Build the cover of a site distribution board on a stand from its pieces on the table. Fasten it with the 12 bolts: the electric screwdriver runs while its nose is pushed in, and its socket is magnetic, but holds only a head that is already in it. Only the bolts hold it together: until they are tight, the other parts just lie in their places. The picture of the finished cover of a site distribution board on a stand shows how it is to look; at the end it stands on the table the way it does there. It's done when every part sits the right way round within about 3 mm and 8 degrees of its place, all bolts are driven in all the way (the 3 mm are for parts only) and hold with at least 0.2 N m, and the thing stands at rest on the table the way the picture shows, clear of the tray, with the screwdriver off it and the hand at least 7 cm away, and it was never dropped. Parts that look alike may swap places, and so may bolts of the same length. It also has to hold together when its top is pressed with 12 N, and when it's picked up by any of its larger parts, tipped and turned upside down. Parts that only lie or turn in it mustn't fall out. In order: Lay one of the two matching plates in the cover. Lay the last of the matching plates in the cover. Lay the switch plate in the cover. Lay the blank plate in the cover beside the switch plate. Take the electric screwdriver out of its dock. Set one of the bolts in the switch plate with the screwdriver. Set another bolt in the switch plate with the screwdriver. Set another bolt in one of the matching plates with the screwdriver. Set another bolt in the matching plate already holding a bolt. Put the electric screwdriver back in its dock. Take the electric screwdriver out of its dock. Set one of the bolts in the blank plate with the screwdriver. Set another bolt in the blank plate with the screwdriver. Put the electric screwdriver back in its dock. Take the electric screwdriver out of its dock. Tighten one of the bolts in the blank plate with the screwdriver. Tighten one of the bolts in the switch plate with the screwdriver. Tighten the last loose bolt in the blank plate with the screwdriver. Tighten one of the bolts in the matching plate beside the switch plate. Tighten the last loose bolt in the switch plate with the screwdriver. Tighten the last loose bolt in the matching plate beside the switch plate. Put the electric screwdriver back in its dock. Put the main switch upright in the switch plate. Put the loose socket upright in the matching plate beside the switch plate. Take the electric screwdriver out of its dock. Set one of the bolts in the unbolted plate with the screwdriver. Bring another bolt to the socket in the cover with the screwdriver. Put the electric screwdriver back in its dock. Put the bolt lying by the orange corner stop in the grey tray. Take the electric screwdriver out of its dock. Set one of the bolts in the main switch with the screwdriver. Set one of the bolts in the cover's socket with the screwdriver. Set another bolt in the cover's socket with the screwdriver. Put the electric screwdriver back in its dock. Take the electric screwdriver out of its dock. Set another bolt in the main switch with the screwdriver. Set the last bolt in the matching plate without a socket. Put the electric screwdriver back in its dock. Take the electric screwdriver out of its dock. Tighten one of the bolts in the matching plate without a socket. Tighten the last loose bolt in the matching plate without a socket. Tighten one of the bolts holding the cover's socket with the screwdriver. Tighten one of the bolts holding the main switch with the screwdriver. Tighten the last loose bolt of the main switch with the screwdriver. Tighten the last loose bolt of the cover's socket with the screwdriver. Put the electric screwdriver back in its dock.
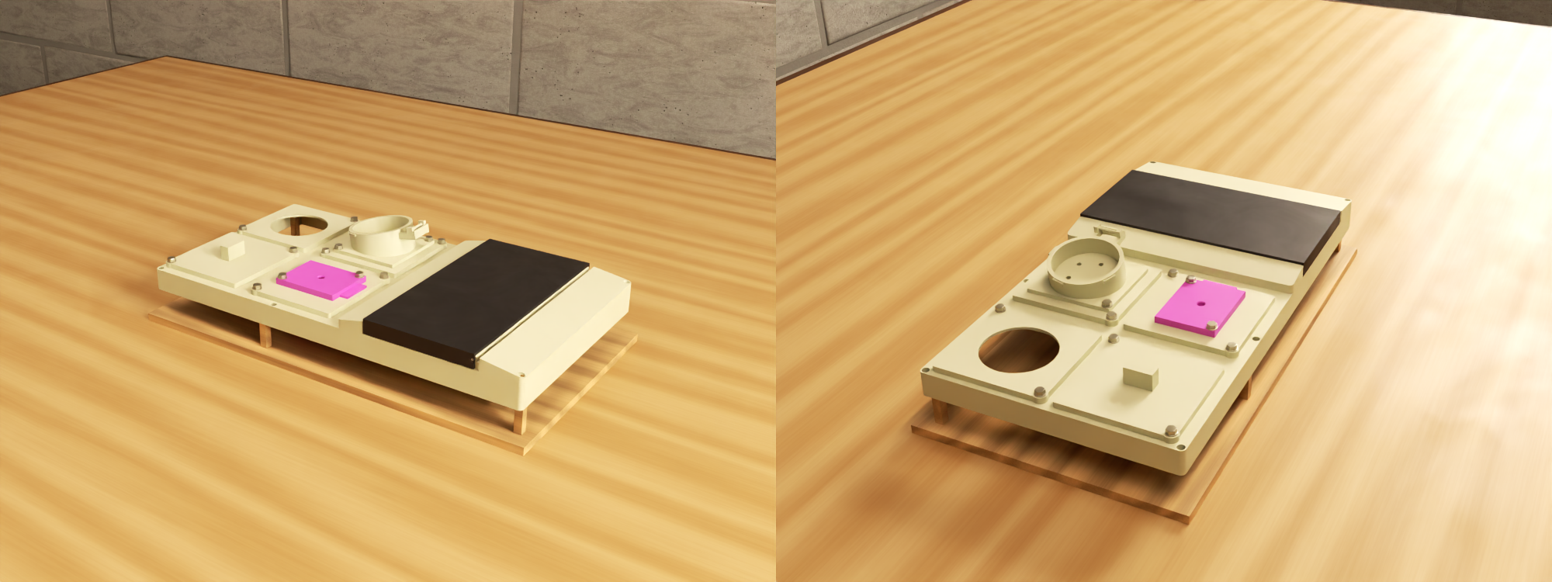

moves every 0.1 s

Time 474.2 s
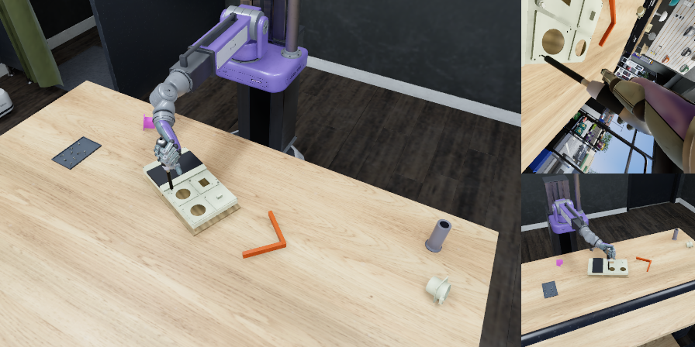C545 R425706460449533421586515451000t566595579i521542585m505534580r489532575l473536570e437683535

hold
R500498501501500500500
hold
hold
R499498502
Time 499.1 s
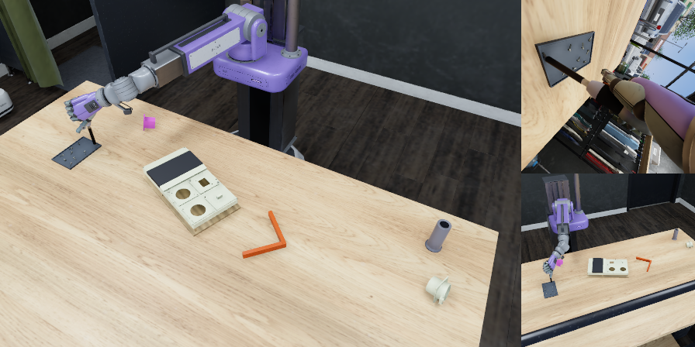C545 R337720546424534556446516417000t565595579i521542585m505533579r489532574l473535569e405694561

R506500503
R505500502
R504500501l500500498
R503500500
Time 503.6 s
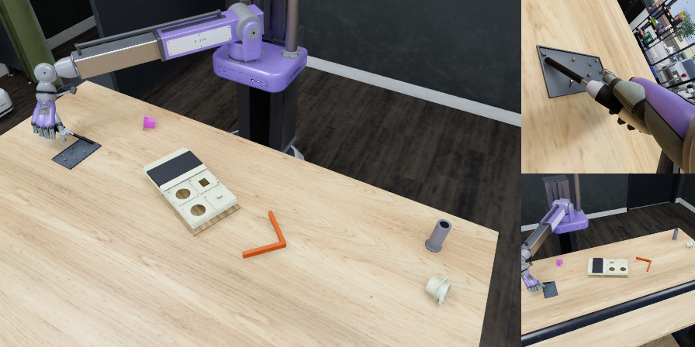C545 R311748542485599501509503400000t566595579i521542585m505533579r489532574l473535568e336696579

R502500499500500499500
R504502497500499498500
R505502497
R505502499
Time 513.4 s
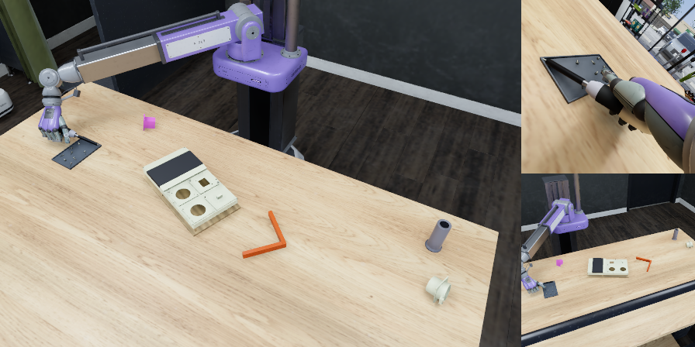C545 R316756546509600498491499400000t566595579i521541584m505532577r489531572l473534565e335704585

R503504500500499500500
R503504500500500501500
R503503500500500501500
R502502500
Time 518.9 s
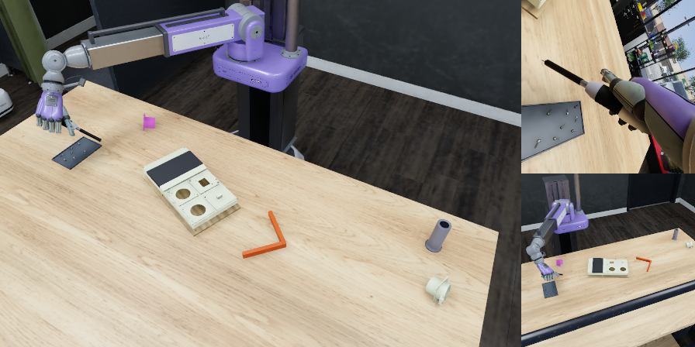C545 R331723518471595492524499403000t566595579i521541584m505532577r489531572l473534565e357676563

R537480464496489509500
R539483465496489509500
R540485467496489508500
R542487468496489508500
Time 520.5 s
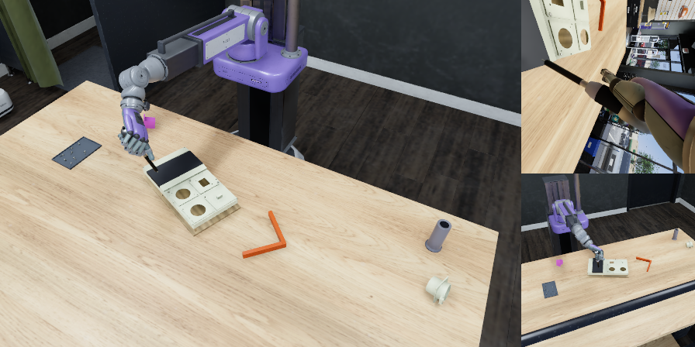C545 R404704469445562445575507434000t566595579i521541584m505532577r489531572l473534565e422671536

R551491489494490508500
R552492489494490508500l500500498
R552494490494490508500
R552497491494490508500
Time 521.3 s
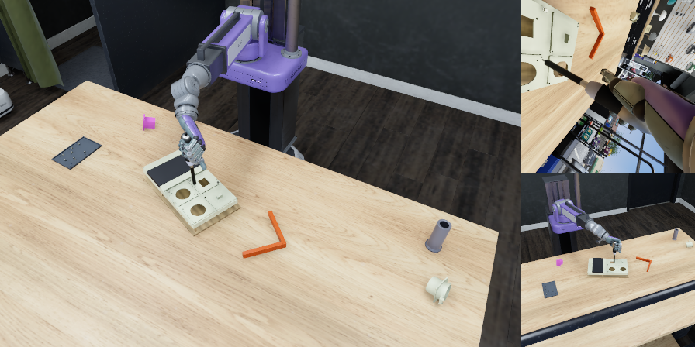C545 R444703460449541424586516451000t566595579i521541584m505532577r489531572l473534565e452677534

R514509496
R506506499
R502502501500499499500
R500500501
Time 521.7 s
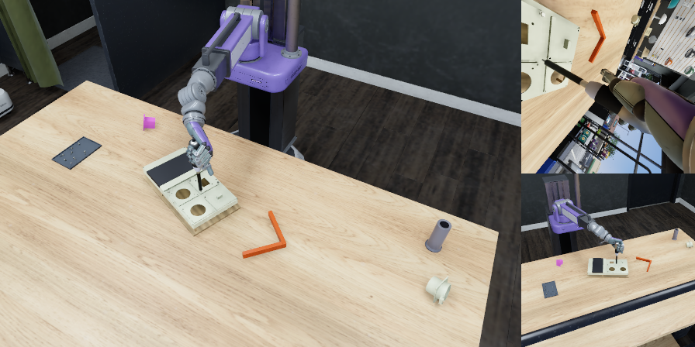C545 R448706458450539423586516452000t566595579i521541584m505532577r489531572l473534565e455680533

hold
hold
R499498502501500500500
hold
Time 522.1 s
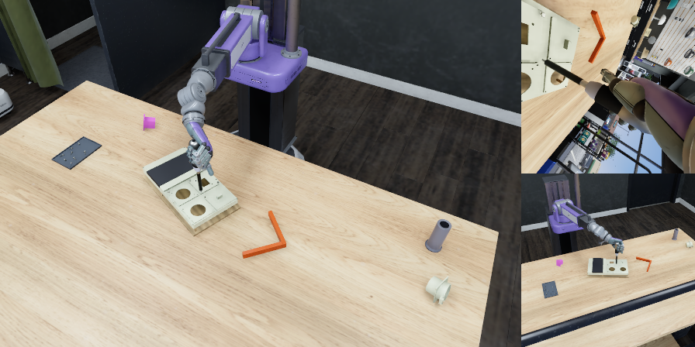C545 R448706458450540423587516453000t566595579i521541584m505532577r489531572l473534565e455680533

hold
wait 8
R497499500
R493499499
R491499498
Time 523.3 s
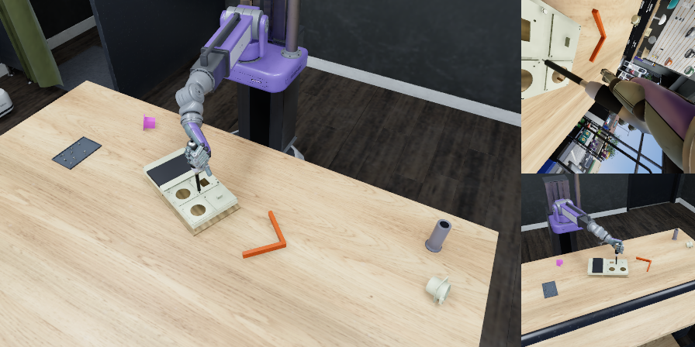C545 R447707457450540423587516453000t566595579i521541584m505532577r489531572l473534565e454680533

R491499498
R493500500
R497501501
hold
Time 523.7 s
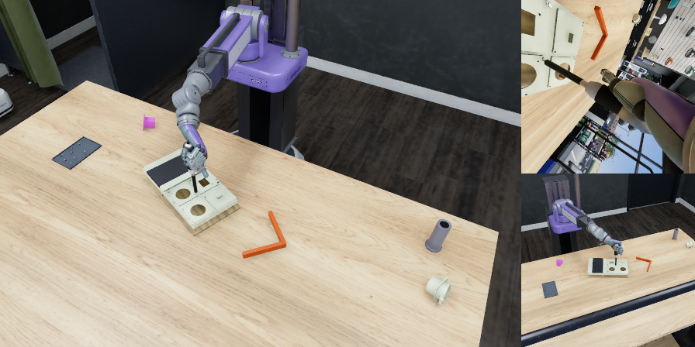C545 R445708457450540423587516453000t566595579i521541584m505532577r489531572l473534565e452681532

R500500501
hold
R500500501
hold
R499499502
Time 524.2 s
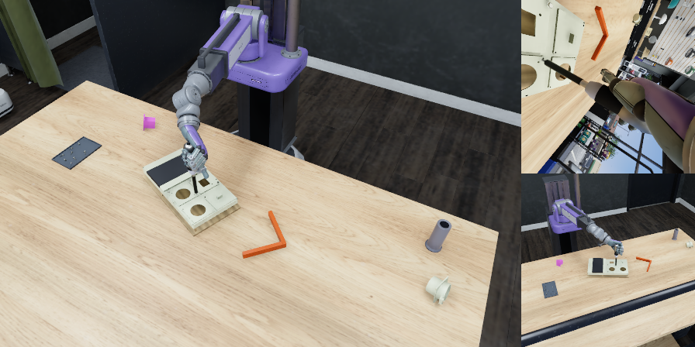C545 R445708457450540423587516453000t566595579i521541584m505532577r489531572l473534565e452682531

hold
hold
Rl500500498
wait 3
R500498501
R500497501
R501497501
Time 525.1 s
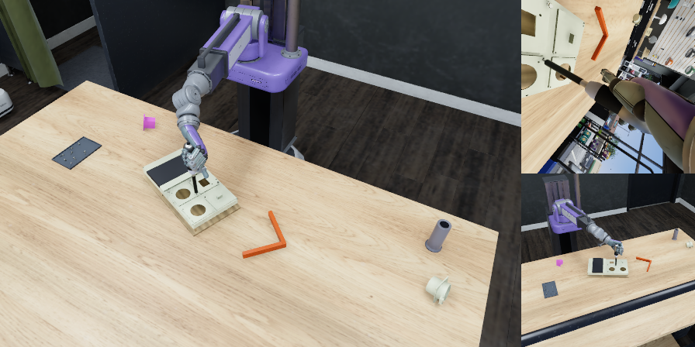C545 R445708457450540423587516453000t566595579i521541584m505532577r489531572l473534565e452681531

R503497502
hold
R501499501
hold
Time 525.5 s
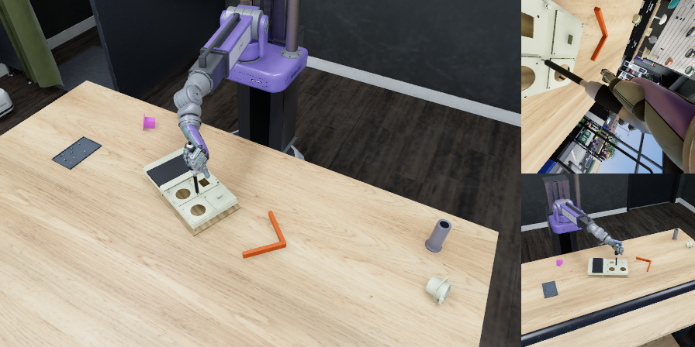C545 R446708457450540423587516453000t566595579i521541584m505532577r489531572l473534565e453681532

hold
R499499502
R499500502
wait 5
Rl500500498
R500498501
R500497501
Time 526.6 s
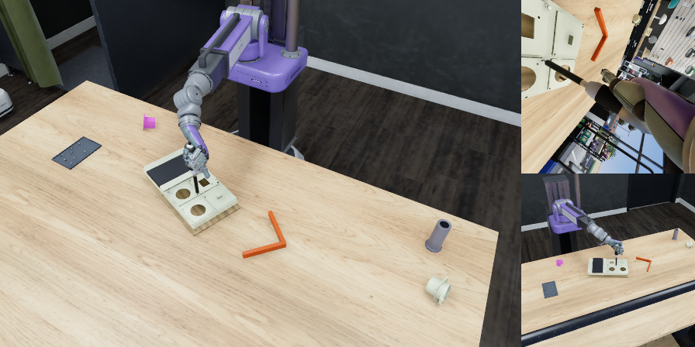C545 R446708457450540423587516453000t566595579i521541584m505532577r489531571l473534564e453681531

hold
R499497502
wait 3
R500499502
R499500502
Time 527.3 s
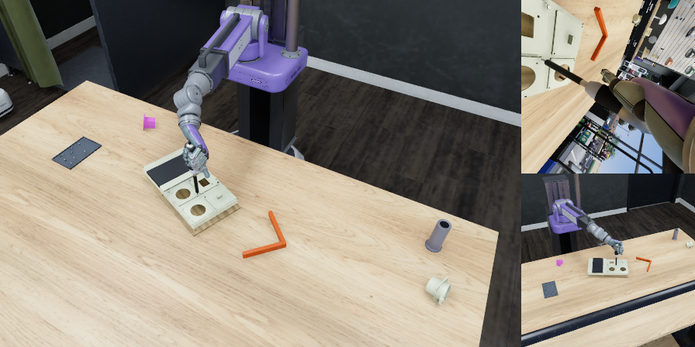C545 R446708457450540423587516453000t566595579i521541584m505532577r489531571l473534564e453681532

hold
R499499501
hold
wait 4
R500497501
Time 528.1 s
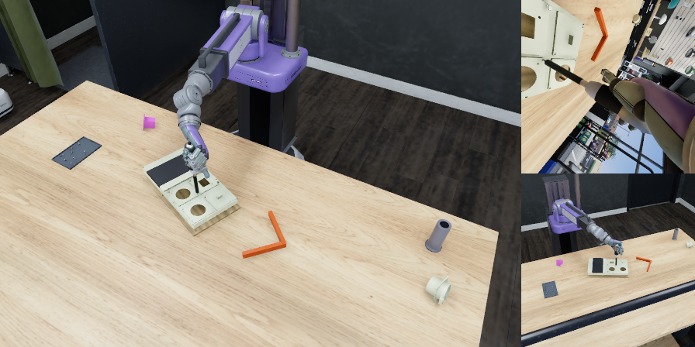C545 R445708457450540423587516453000t566595579i521541584m505532577r489531571l473534564e453681532

R500496501
hold
R499498502
R499499502
R499500502
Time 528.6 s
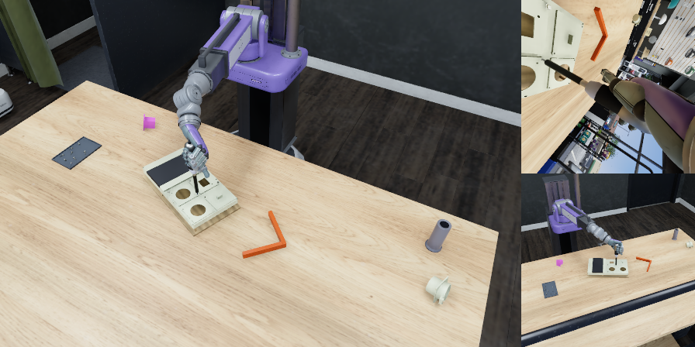C545 R445708457450540423587516453000t566595579i521541584m505532577r489531571l473534564e453681532

hold
hold
R499499501
hold
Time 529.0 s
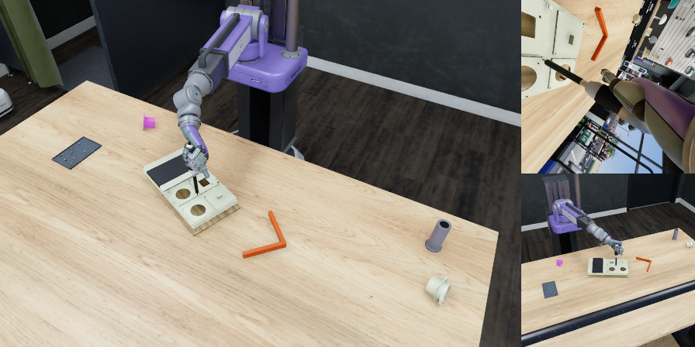C545 R445708457450540423587516453000t566595579i521541584m505532577r489531571l473534564e452682532

hold
R500498502
hold
hold
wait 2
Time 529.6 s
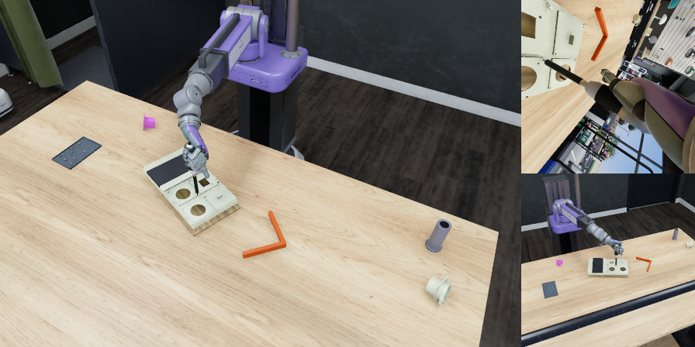C545 R445708457450540423587516453000t566595579i521541584m505532577r489531571l473534564e453682532

R500499502
R500500501
R500500501
hold
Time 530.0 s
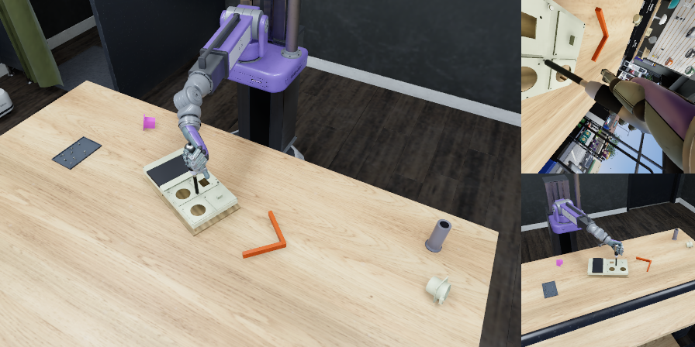C545 R445709457450540423587516453000t566595579i521541584m505532577r489531571l473534564e453682532

R500499502
R500500501
hold
R499499502
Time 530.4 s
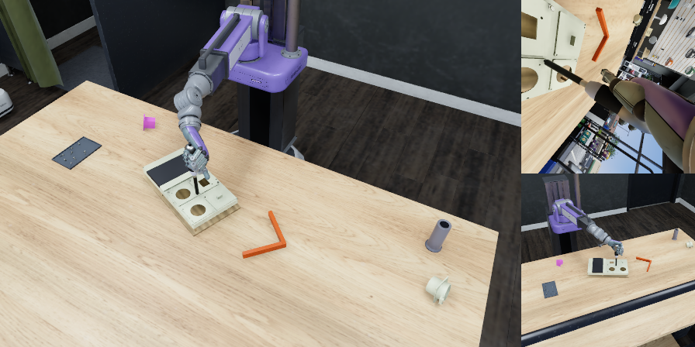C545 R446709457450540423587516453000t566595579i521541584m505532576r489531571l473534564e453683532

R499499502
hold
R500499501
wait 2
R500499502
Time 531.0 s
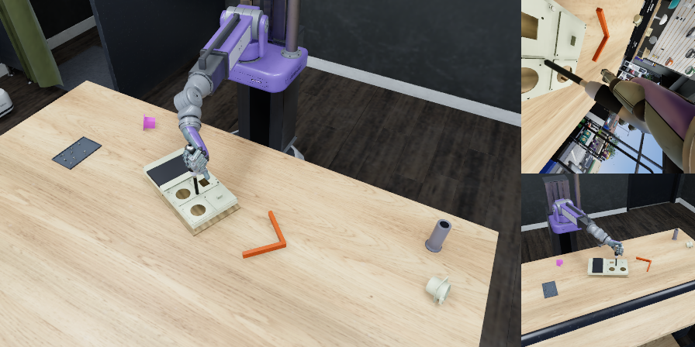C545 R445710457450540423587516453000t566595579i521541584m505532576r489531571l473534564e453683532

hold
Rl500500498
hold
R499500500
R499502500
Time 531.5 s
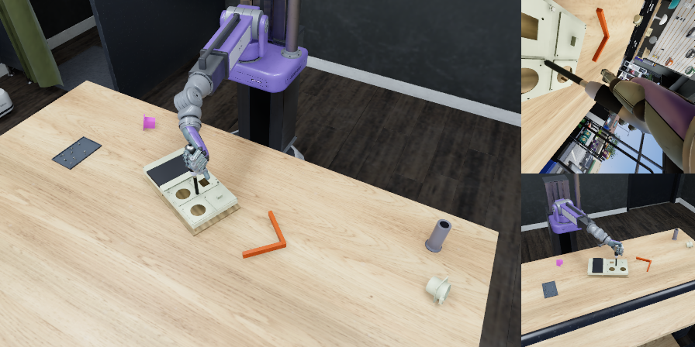C545 R445710457450540423587516453000t566595579i521541584m505532576r489531571l473533564e453683532

R498503500
R498503500
Rm500499495r500500496
hold
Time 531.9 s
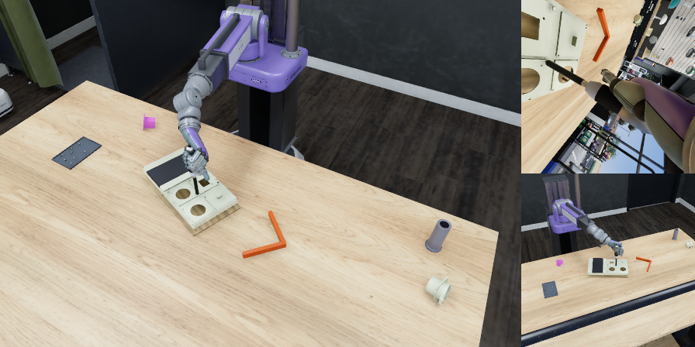C545 R445710457451541423587516453000t565595579i521541584m505532576r489531571l473533564e452683531

hold
hold
hold
hold
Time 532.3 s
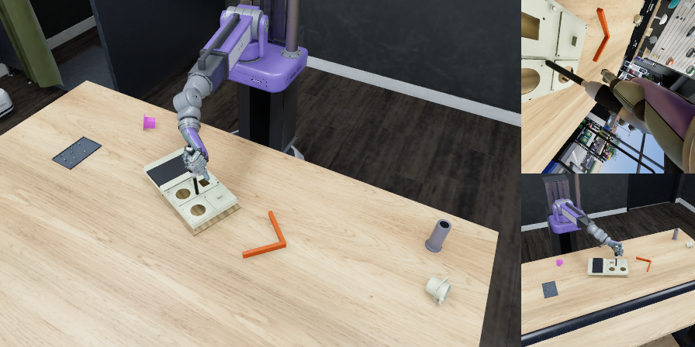C545 R445710457451541423587516453000t565595579i521540584m505531576r489530571l473533564e452683531

hold
hold
hold
hold
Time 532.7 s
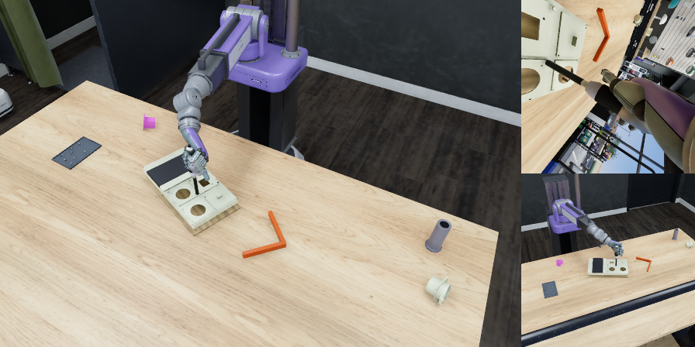C545 R445710457451541423587516453000t565595579i521540584m505531576r489530571l473533564e452683531

hold
hold
hold
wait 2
R500499501
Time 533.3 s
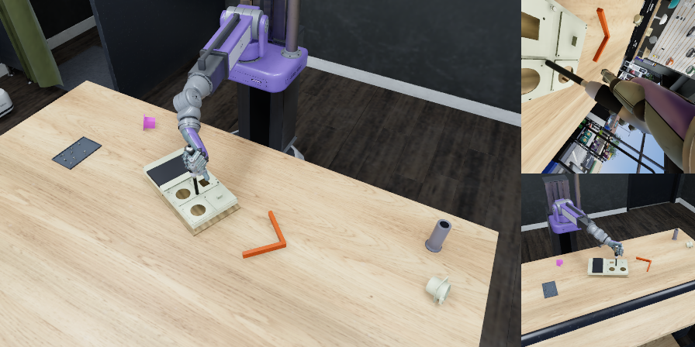C545 R445710457451541423587516453000t565595579i521540584m505531576r489530571l473533564e452683531

R500498502
hold
Rl500500498
R499499501
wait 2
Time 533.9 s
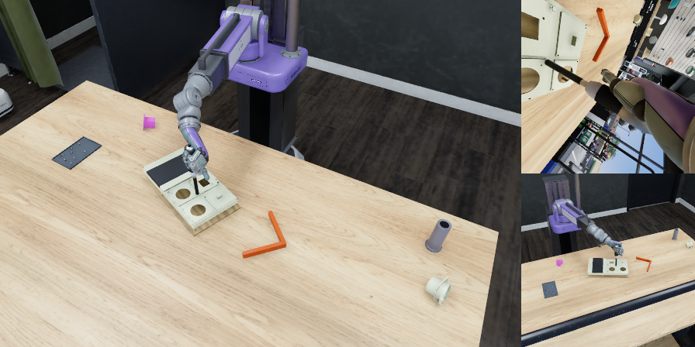C545 R445710457450540423587516453000t565595579i521540584m505531576r489530571l473533564e452683531

hold
R500500502
hold
R500499501r500500496
R496499502499500497500
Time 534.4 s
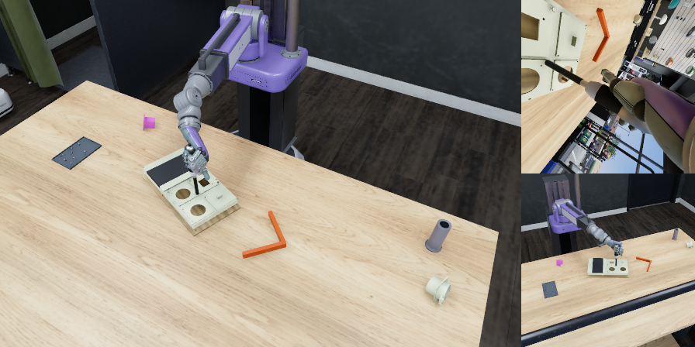C545 R445710457451541423587515453000t565595579i521540584m505531576r489530571l473533564e452683531

R491499505497500493500
R486500507496500489500m500500495
R483501508495500486500
R481503508495500484500
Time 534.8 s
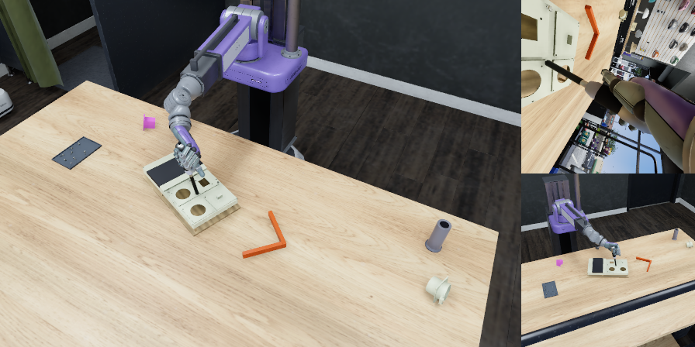C545 R440711459458544421588497452000t565595579i521540584m505531576r489530571l473533564e445686535

R481504507495500484500
R484504506495500486500l500500498
R488503505496500489500
R492501503497500493500
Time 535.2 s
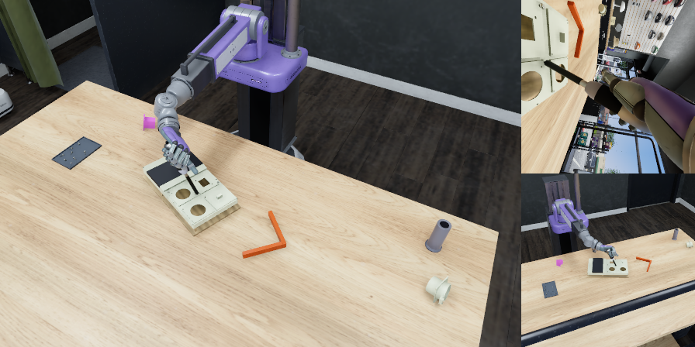C545 R434712461466545418585478452000t565595579i521540584m505531576r489530571l473533563e436692538

hold
R499498502
R500496502
hold
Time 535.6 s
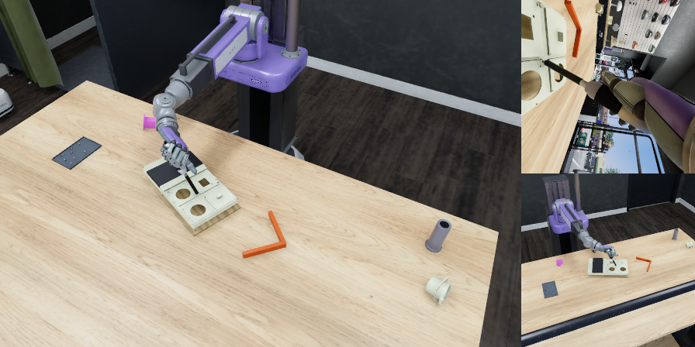C545 R433712461466545417585477453000t565595579i521540584m505531576r489530571l473533563e435692538

R501497501
hold
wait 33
R499498501
R498496502
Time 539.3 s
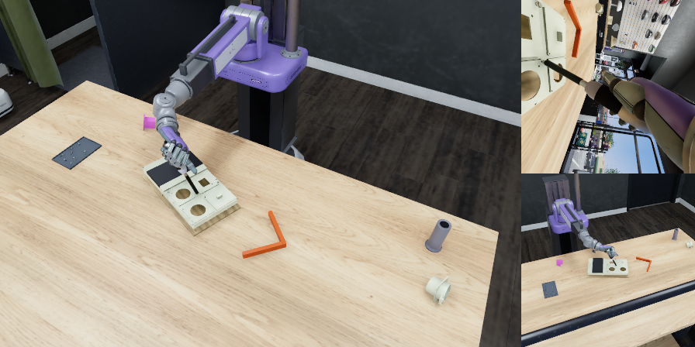C545 R433712461466545417585477453000t565595579i521540584m505531576r489530571l473533563e435692538

R498492502
R499486502
R499480501
R499473501
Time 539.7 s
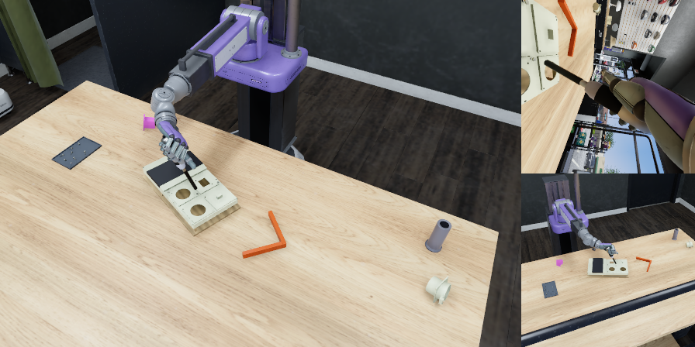C545 R433706461466545417585477453000t565595579i521540584m505531576r489530571l473533563e435688538

R499470501
R500470501
R501476500
R501483500
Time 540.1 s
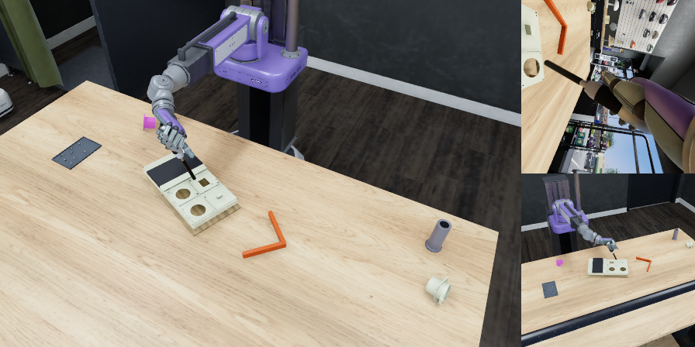C545 R433695461466545417585477453000t565595579i521540584m505531576r489530571l473533563e435678538

R501488501
hold
hold
hold
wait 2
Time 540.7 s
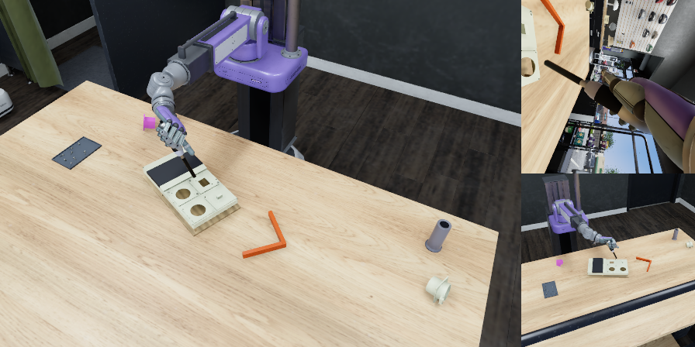C545 R433693461466545417585477453000t565595579i521540584m505531576r489530571l473533563e435676537

B500504500
B500514500
B500526500
B500538500
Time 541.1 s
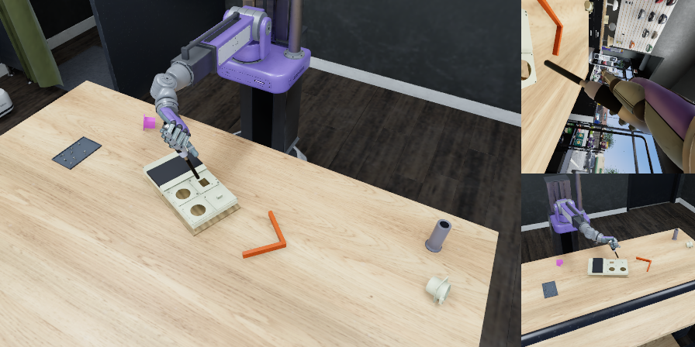C545 R438693458466545417585476453000t565595579i521540584m505531576r489530571l473533563e440676535

B500547500
B500554500
B500560500
B500564500
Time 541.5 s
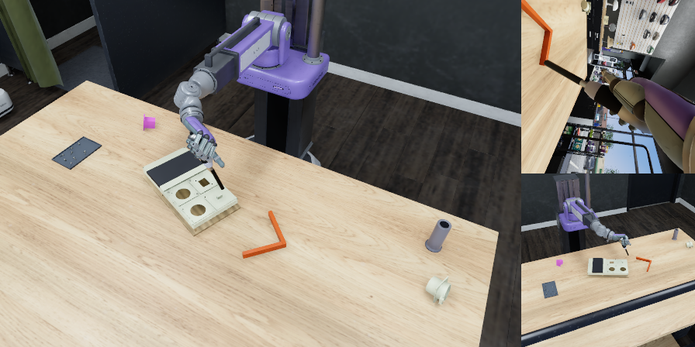C545 R458693447466545417585477453000t565595579i521540584m505531576r489530571l473533563e460676524

B500566500
B500566500
B500562500
B500556500
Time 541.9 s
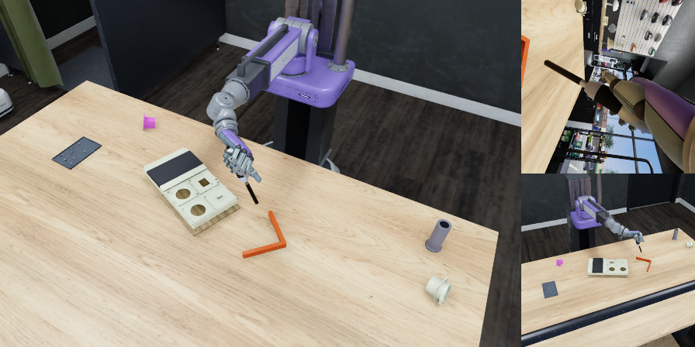C545 R483693433466545417585477453000t565595579i521540584m505531576r489530571l473533563e485676510

B500548500
B500539500
B500529500
B500516500
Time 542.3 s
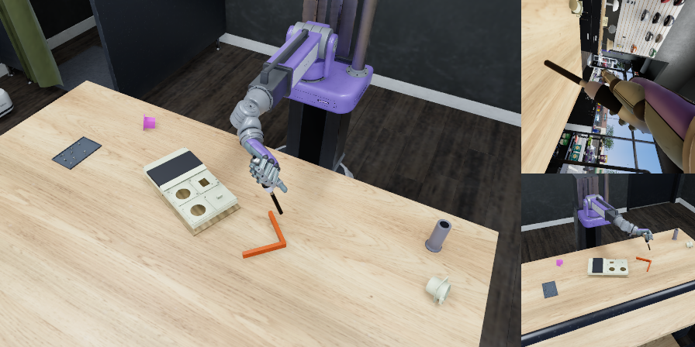C545 R498693425466545417585477453000t565595579i521540584m505531576r489530571l473533563e500676502

hold
hold
hold
hold
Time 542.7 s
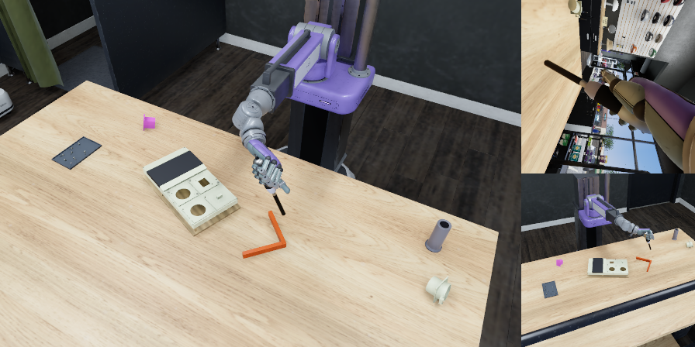C545 R499693425466545417585477453000t565595579i521540584m505531576r489530571l473533563e501676502

hold
hold
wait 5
R499496502
R499494502
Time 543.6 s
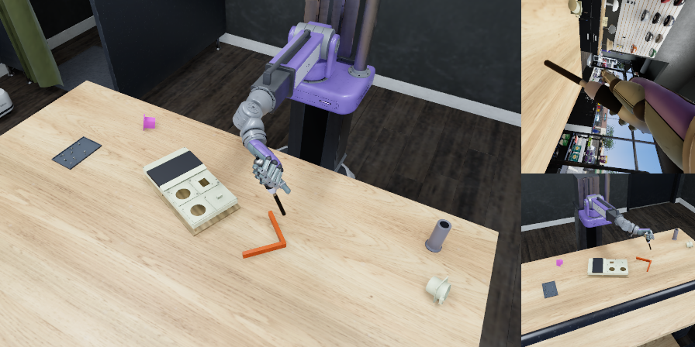C545 R499693425466545417585477453000t565595579i521540584m505531576r489530571l473533563e501676501

R501492502501500502500
R503490501502500504500
R508488499503500507500
R512487497504500510500
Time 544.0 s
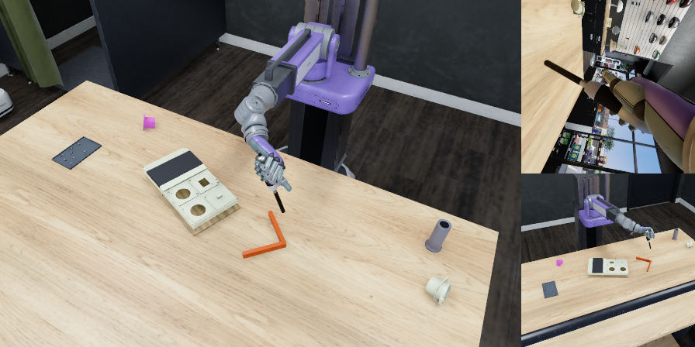C545 R501690424464545418586483452000t565595579i521540584m505531576r489530571l473533563e503672501

R517489497505500513500
R521490496505500515500
R526492495505499514500
R530492494505498512500
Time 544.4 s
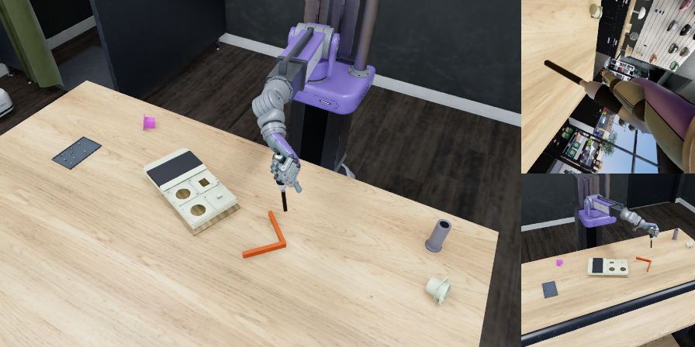C545 R509686422455542421588504452000t565595579i521540584m505531576r489530571l473533563e514665497

R535494492504497509500
R540494491502496507500
R546496491501494503500
R550498492501493501500
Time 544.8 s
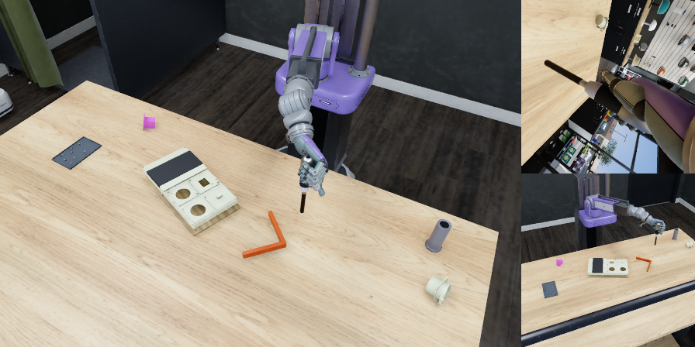C545 R526685418455540420589516458000t565595579i521540584m505531576r489530571l473533563e528662493

R552500493501493500500
R552500494500493499500
R552499495500493499500
R552499496500492499500
